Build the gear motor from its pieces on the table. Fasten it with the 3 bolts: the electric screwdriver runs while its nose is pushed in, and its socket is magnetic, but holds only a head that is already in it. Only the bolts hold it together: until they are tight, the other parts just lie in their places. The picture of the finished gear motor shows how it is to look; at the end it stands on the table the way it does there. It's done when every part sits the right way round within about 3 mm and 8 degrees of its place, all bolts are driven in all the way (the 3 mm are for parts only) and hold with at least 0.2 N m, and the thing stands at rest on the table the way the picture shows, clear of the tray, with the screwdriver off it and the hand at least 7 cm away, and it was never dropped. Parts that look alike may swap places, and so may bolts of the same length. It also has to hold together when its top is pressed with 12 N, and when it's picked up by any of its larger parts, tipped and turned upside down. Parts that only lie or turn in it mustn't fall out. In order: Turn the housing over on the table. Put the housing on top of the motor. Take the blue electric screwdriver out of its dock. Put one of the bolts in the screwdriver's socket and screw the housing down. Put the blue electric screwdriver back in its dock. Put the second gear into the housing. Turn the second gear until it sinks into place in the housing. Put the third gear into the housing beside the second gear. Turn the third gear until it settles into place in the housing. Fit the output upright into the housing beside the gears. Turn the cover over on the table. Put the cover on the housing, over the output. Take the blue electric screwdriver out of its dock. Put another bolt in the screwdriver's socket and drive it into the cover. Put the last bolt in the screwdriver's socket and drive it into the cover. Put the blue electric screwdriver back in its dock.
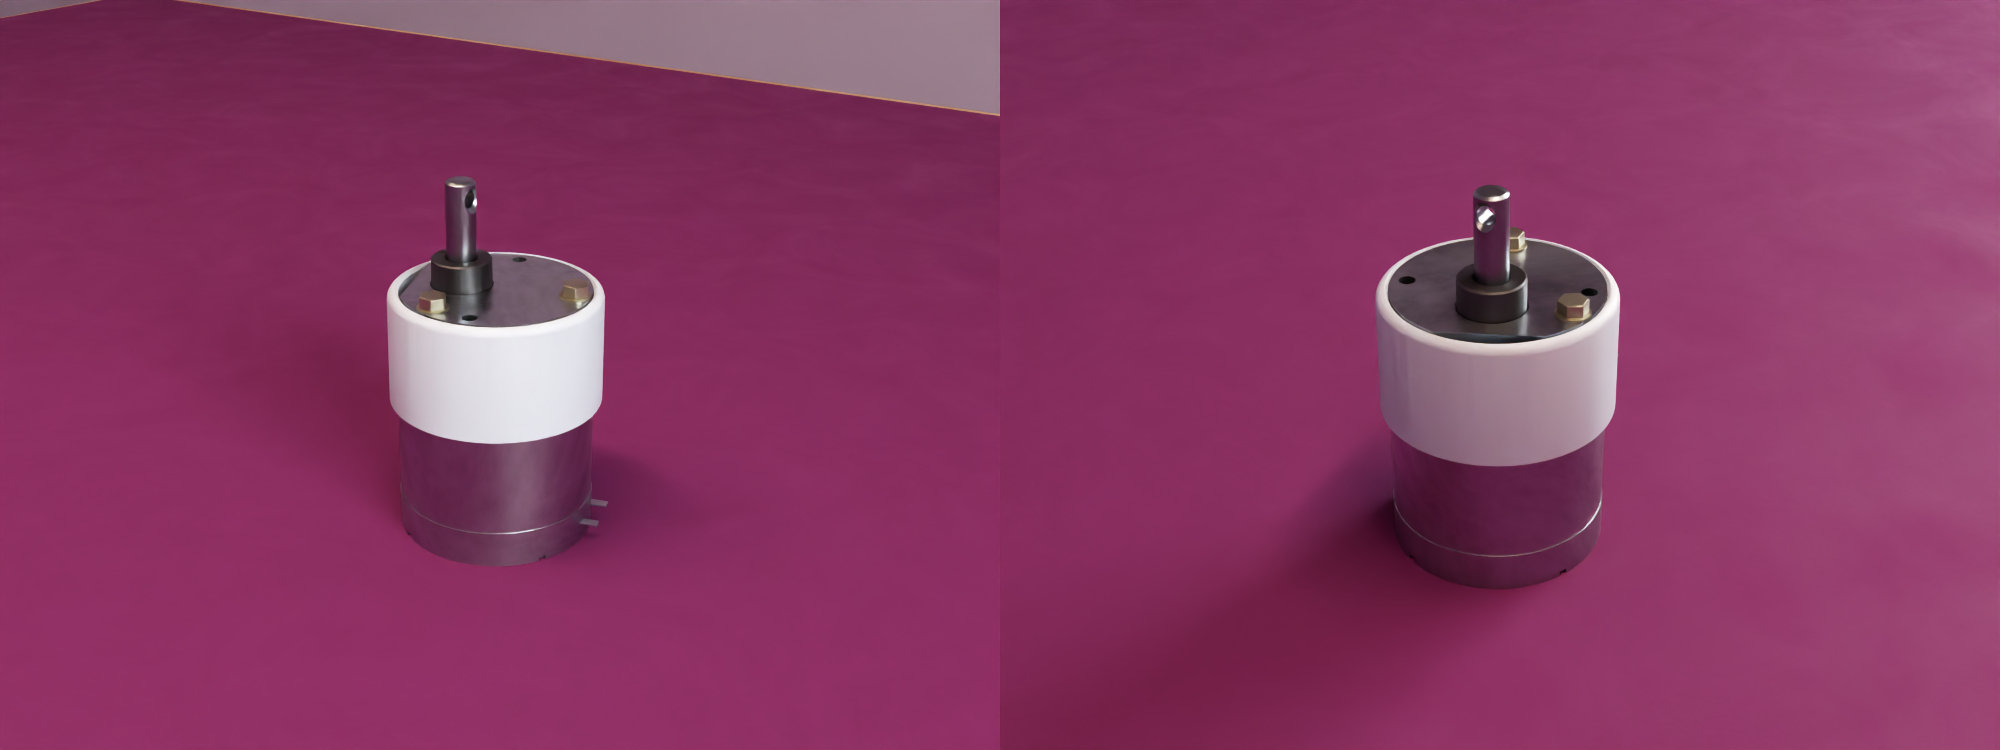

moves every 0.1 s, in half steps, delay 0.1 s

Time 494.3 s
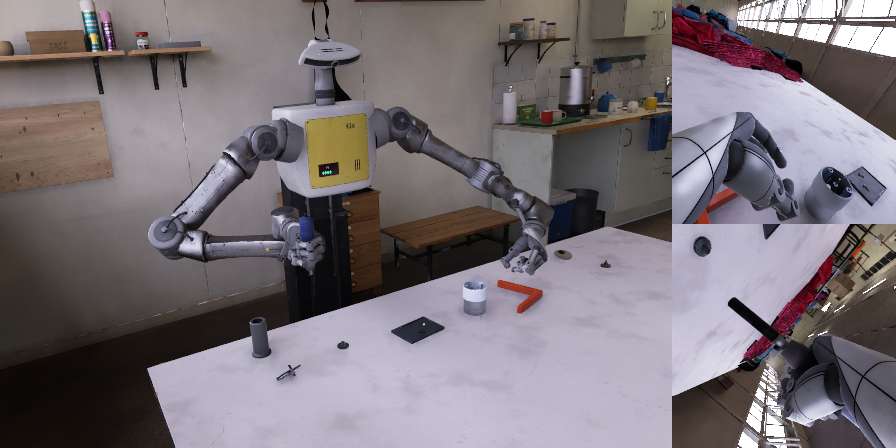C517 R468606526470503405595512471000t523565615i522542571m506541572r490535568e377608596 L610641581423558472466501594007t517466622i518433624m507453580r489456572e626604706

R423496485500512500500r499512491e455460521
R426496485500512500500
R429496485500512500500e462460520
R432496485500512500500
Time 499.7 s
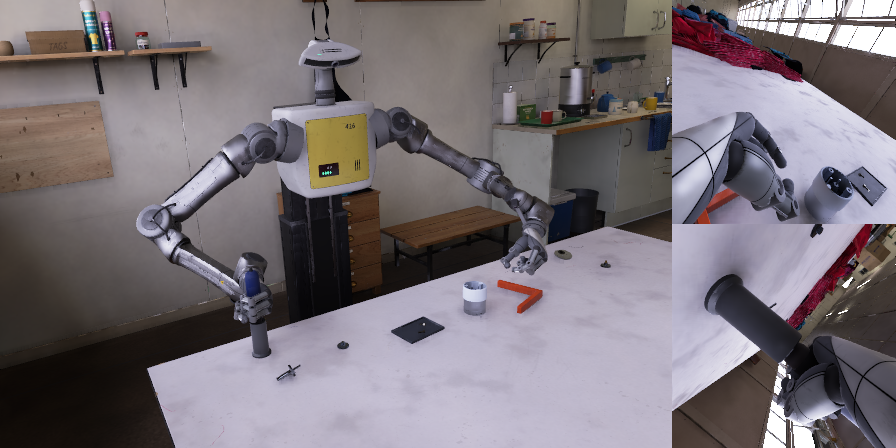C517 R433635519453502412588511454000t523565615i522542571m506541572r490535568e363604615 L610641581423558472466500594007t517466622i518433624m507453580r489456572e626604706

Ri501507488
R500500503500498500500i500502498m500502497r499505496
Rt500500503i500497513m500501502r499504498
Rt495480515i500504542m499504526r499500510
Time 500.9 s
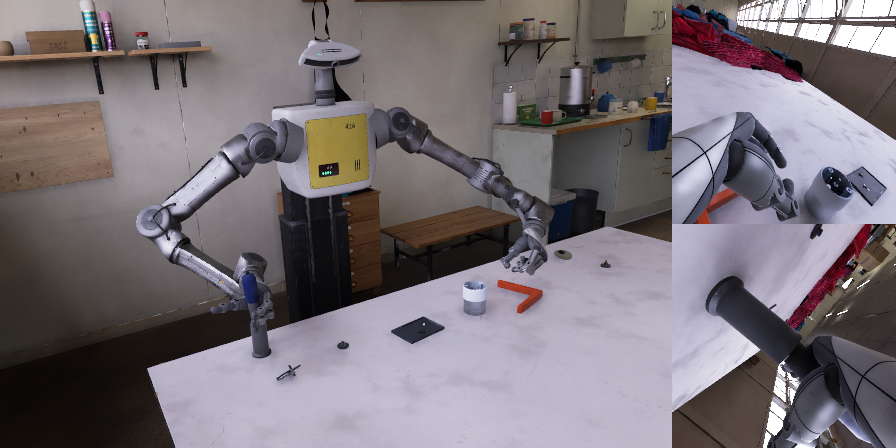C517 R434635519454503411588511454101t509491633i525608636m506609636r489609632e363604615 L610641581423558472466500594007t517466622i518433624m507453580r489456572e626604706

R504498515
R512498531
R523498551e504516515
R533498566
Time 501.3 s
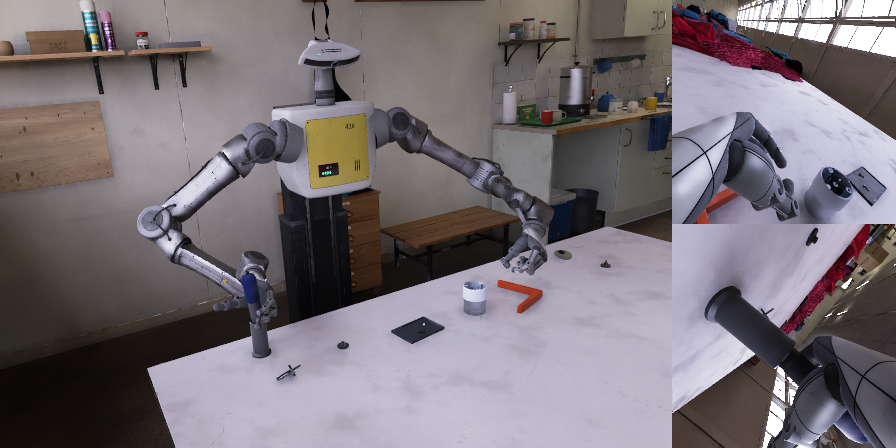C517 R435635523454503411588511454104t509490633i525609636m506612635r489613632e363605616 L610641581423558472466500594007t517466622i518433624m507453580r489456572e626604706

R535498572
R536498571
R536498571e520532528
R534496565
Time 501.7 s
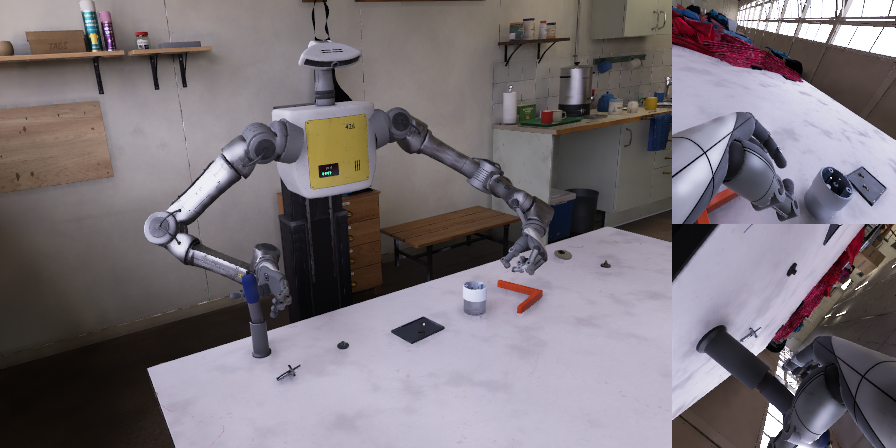C517 R443635537454503411588511454104t509490633i525609636m506612635r489613632e365610622 L610641581423558472466500594007t517466622i518433624m507453580r489456572e626605706

R526496551
R516500533
R507500515
hold
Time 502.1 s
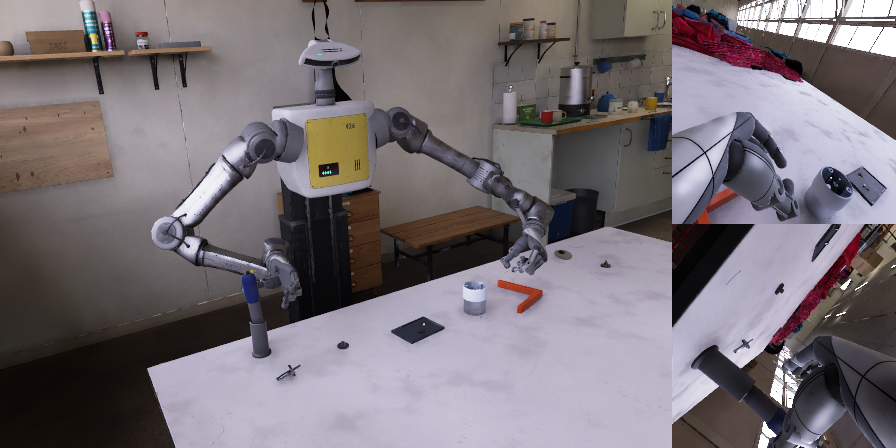C517 R448635547454503411588511454104t509490633i525609636m506612635r489613632e368615627 L610641581423558472466500594007t517466622i518433624m507453580r489456572e626604706

hold
R498498501
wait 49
B500501500
B501509500
B502523500
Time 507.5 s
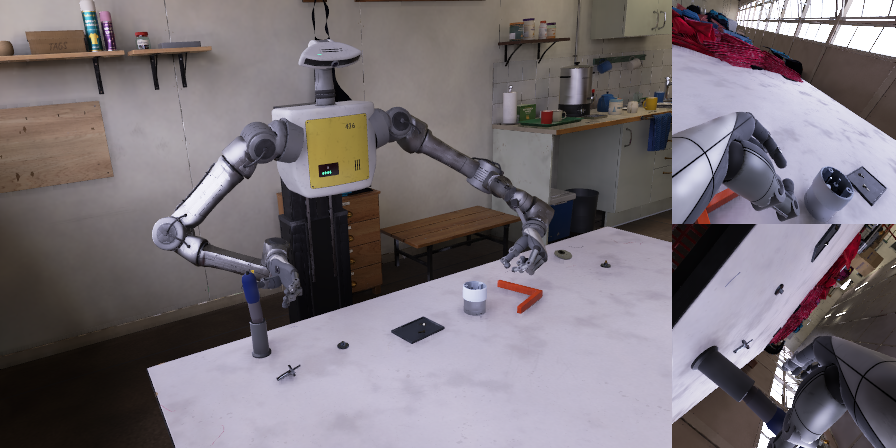C517 R448635547454503411588511454104t509490633i525609636m506612635r489613632e368616627 L610641581423558472466500594007t517466622i518433624m507453580r489456572e626604706

B504539499
B505550499
B506556499
B506556499
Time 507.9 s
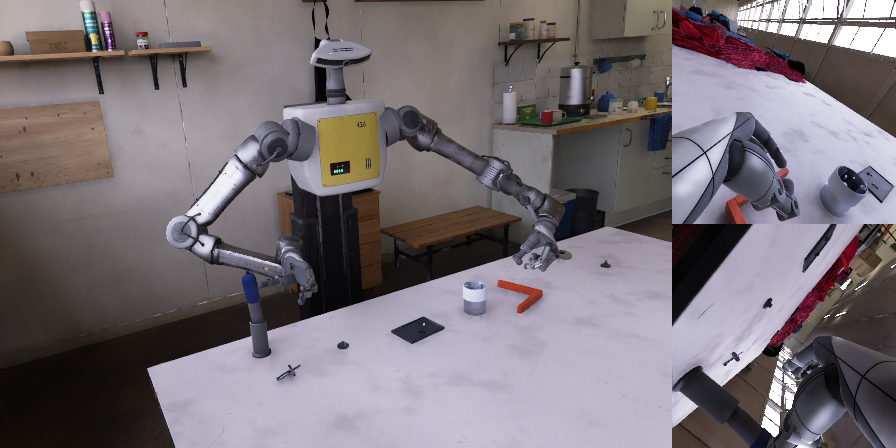C517 R460635552454503411588511454104t509490633i525609636m506612635r489613632e381616632 L622641586423558472466501594007t517466622i518433624m507453580r489456572e639604711

B505549499
B503537499
B502522500
hold
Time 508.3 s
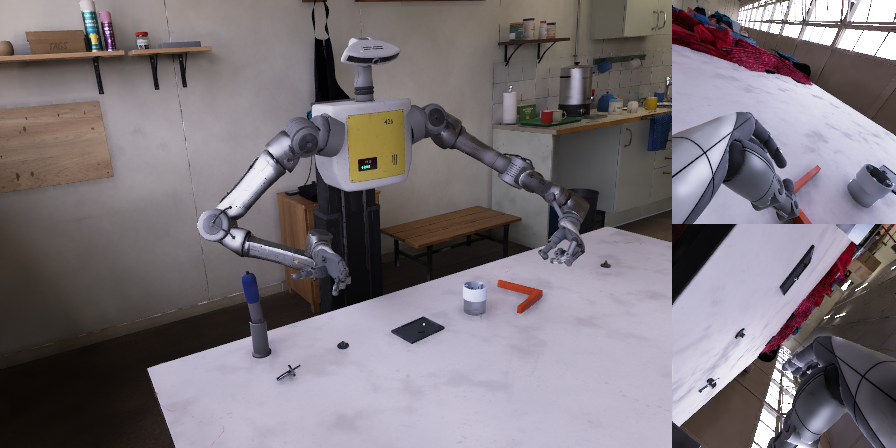C517 R480634560453502412588511454104t509490633i525609636m506612635r489613632e400616640 L642641594423557472466500594007t517466622i518433624m507453580r489456572e658604718

hold
hold
hold
hold
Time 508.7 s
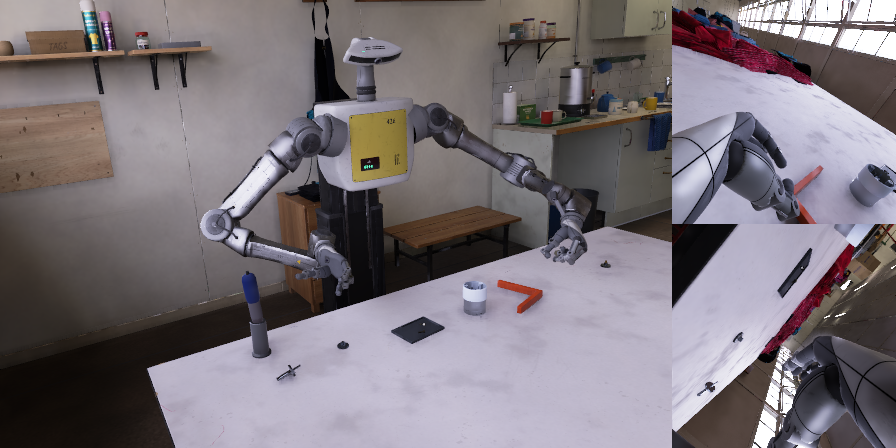C517 R480635560453503412588511454104t509490633i525609636m506612635r489613632e402616641 L642641594423558472466501594007t517466622i518433624m507453580r489456572e660604719

hold
hold
hold
hold
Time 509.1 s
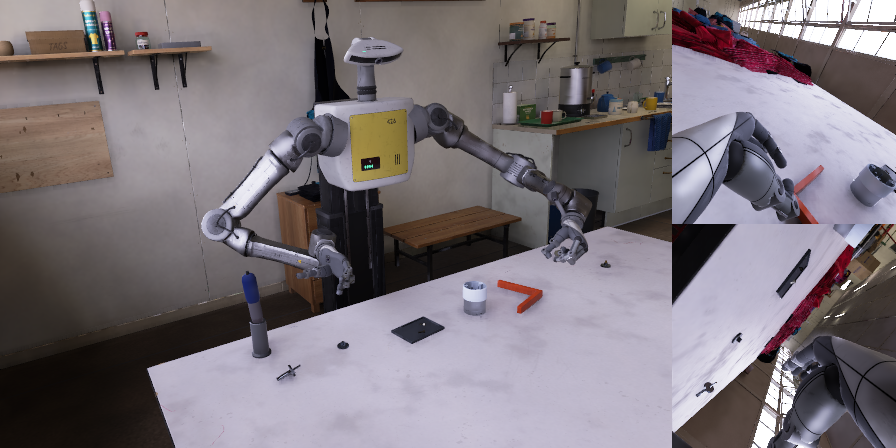C517 R481634560453503412588511454104t509490633i525609636m506612635r489613632e402616641 L643641594423558472466500594007t517466622i518433624m507453580r489456572e660604719

hold
hold
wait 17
L501500502500502497500
L510502502501508494500
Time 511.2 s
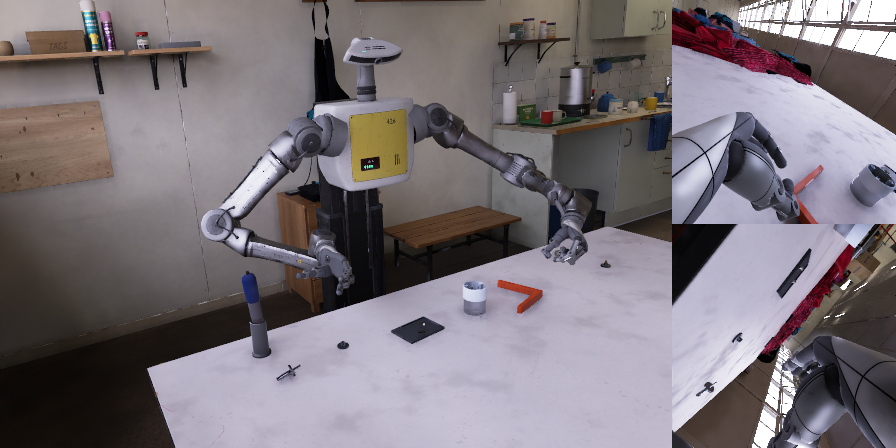C517 R481635560453503412588511454104t509490633i525609636m506612635r489613632e402616641 L643641594423558472466501594007t517466622i518433624m507453580r489456572e660604719

L523506507504516489500
L540510509506530482500
L558514512506542472500i500499500
L571518515507552464500
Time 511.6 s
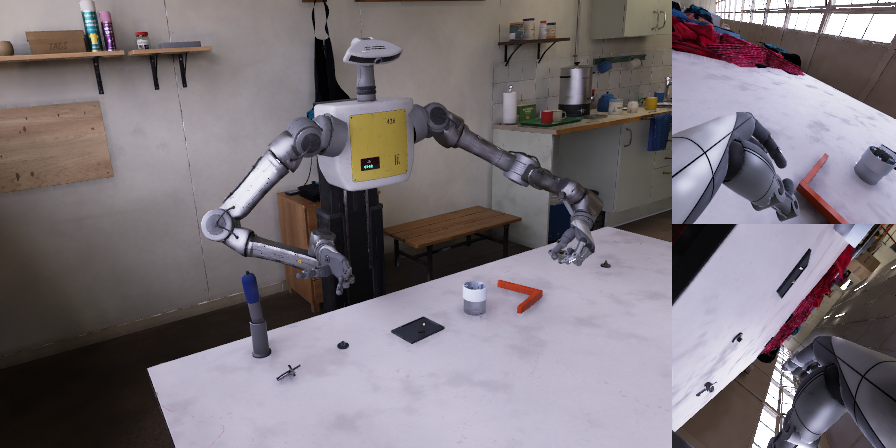C517 R481634560453503412588511454104t509490633i525609636m506612635r489613632e402616641 L649644596426566485481500598007t517466622i518433624m507453580r489456572e661602714

L579520519506558459500
L582520522502562458500
L580522523499562457500t500501500
L580524526493562457500
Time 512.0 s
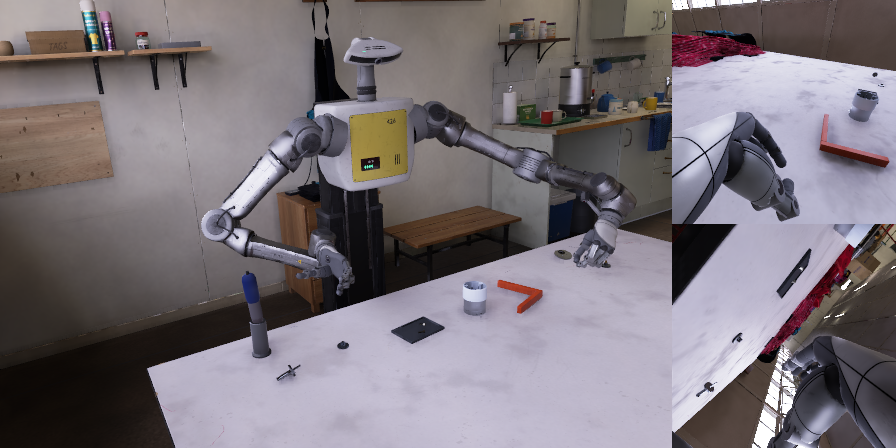C517 R481635560453503412588511454104t509490633i525609636m506612635r489613632e402616641 L667649601447584513521499598007t517466622i518432624m507453580r489456572e664596698

L578526527489562458500
L578526527485562458500
L574524525484560461500
L567522523484552467500
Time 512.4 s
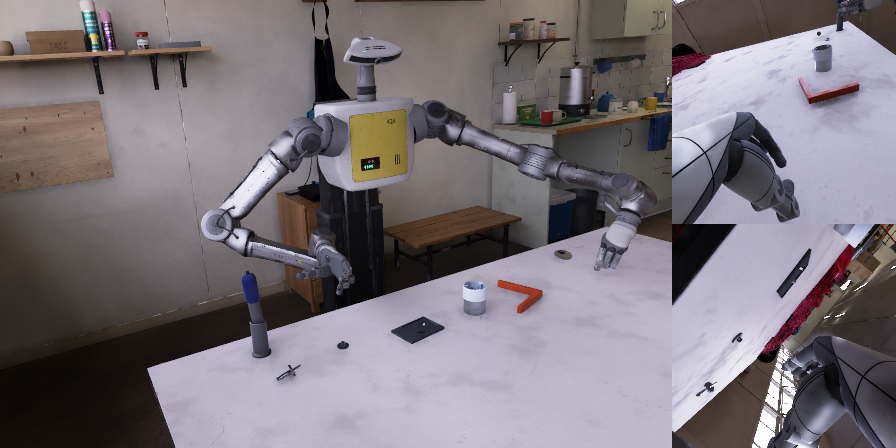C517 R481635560453503412588511454104t509490633i525609636m506612635r489613632e402616641 L684656607480596520559496580008t517467622i518432624m507453580r489456572e664591685

L555518520486542473500
L537512517489530480500
L522506511493518488500
L509502505498508494500
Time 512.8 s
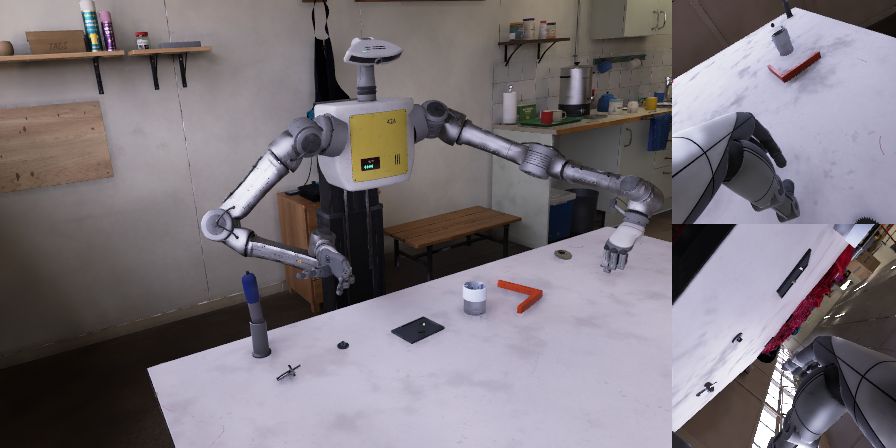C517 R481635560453503412588511454104t509490633i525609636m506612635r489613632e402616641 L695660610501599513578491562008t517467622i518432624m507453580r489456572e664589681

L501498502
hold
hold
hold
hold
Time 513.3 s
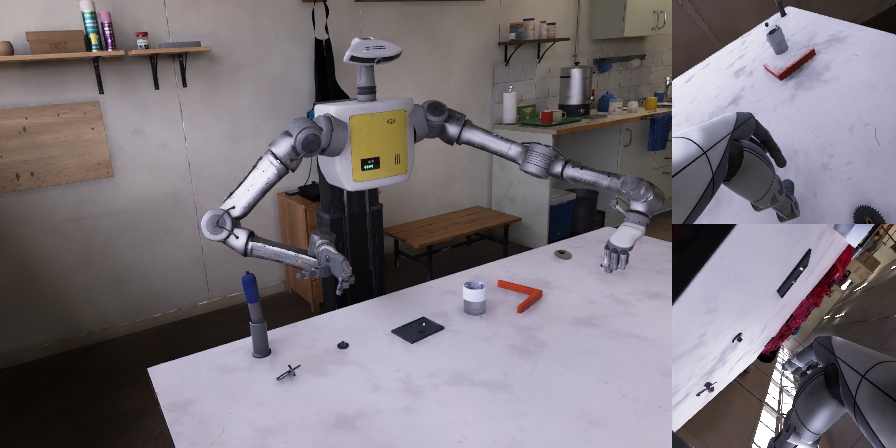C517 R481634560453503412588511454104t509490633i525609636m506612635r489613632e402616641 L696660611502599513579490561008t517467622i518432624m507453580r489456572e664589680

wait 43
L501496507
L504496515497498500500
L514492530493496501500
L524490550488494502500
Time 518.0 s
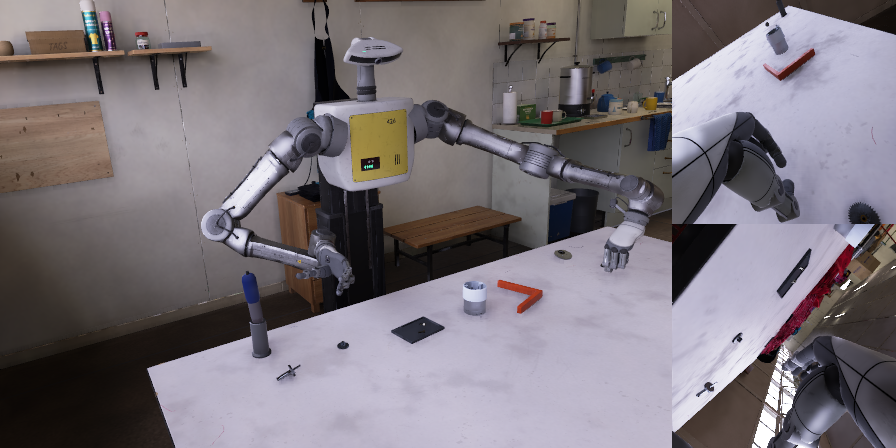C517 R481635560453503412588511454104t509490633i525609636m506612635r489613632e402616641 L697660612502599512578491562008t517467622i518432624m507453580r489456572e664589682

L533488563487494503500e520494566
L535486566485492504500
L531486557487492503500
L519490543491496502500
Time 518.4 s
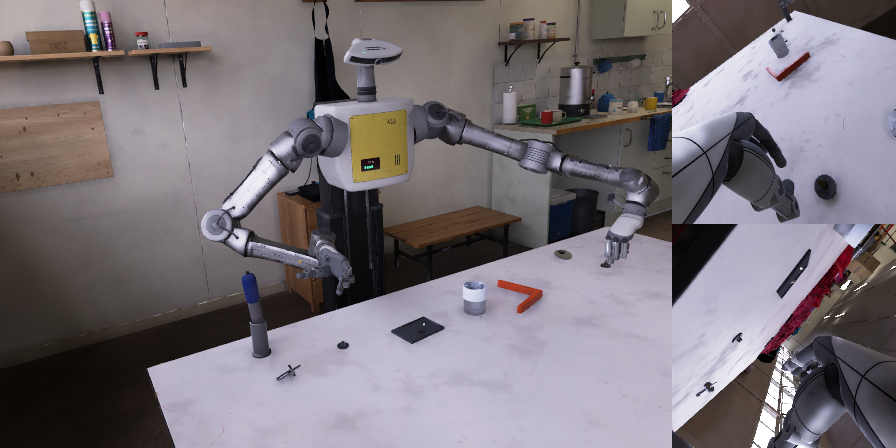C517 R481634561453503412588511454104t509490633i525609636m506612635r489613632e401616641 L704657624500600502575498566008t517467622i518432624m507453580r489456572e668588696

L510494525496498501500
hold
L500496503
hold
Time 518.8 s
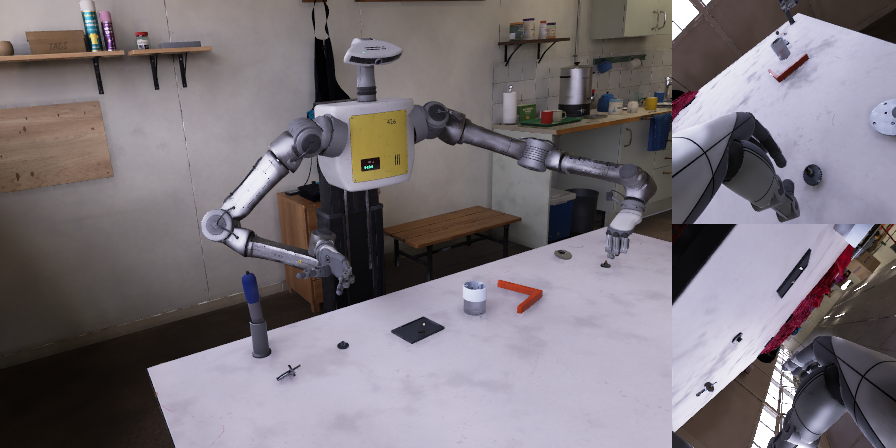C517 R481634560453503412588511454104t509490633i525609636m506612635r489613632e401616641 L706657628500600499574501567008t517467622i518432624m507453580r489456572e669588702

hold
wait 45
L495500504
L491506508
L486512514
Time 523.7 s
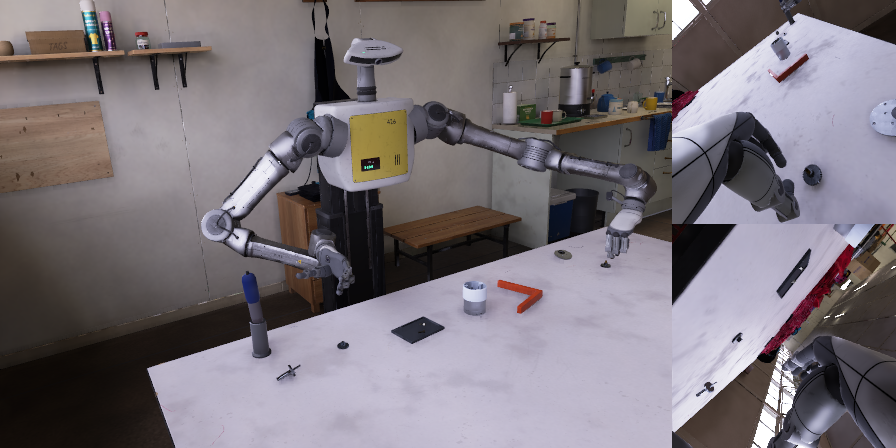C517 R481634560453503412588511454104t509490633i525609636m506612635r489613632e402616641 L706657629500600500574500567008t517467622i518432624m507453580r489456572e669588702

L482518522
L482520522
L488520514
L494516505
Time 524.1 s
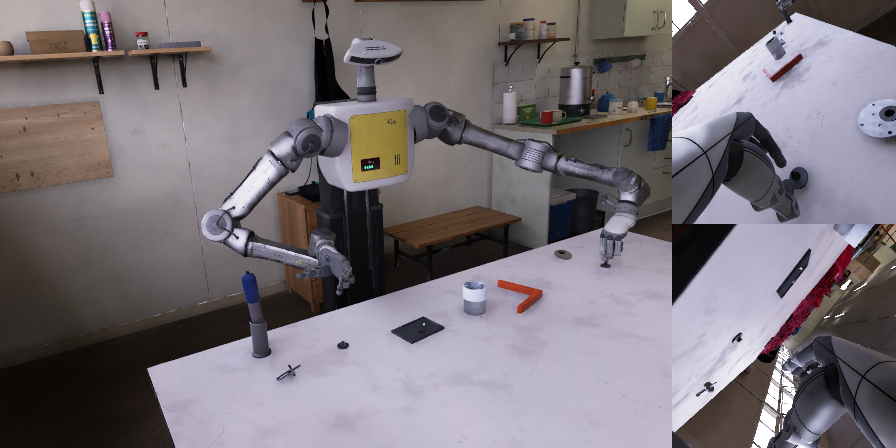C517 R481634560453503412588511454104t509490633i525609636m506612635r489613632e402616641 L703660632500600500574500567008t517467622i518432624m507453580r489456572e668590708

L496512501
L497508500t500497500i500503500
L498502501t501496500i501504500
L498498501497500500500t500499500i500501500
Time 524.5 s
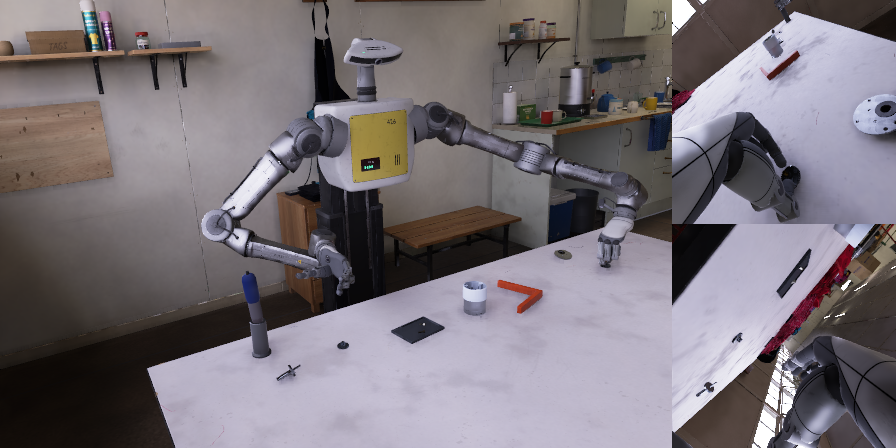C517 R481635560453503412588511454104t509490633i525609636m506612635r489613632e402616641 L703664633500600500574501567008t517466622i518432624m507453580r489456572e668591707

Lt500496499i500504498m500500498r500500498
Lt501493498i501507497m500500496r500500497
Lt500492498i501508497r500500497
Lt500494498m500500497r500500497
